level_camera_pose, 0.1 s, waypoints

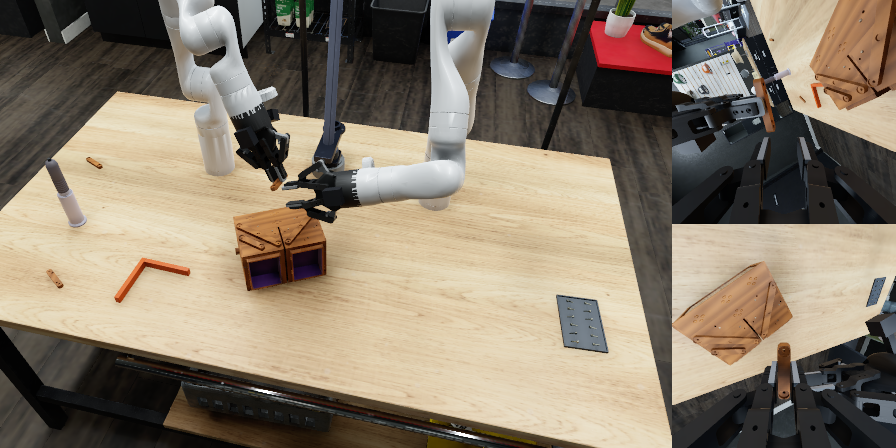R -123 734 899, 38 88 -29, 87 -44 -21, 13. L -77 745 835, -92 32 20, 21 88 -43, 31. Camera 1046, 1 70 71, 100 -1 0
R469684475538588471587456479013 L481686459408532520521588457031

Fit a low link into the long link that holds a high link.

R469683475547584474577447465000 L480689456406527520514587452031
